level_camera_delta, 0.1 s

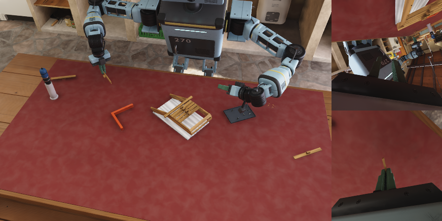R -402 1137 1360, 2 100 -2, 86 0 51, 3. L 256 1053 1114, -63 34 70, -73 -56 -39, 30. Base. Camera 1241, -2 74 67, 100 3 0

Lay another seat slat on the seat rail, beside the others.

R515461492498486497497 L463493495511490485500
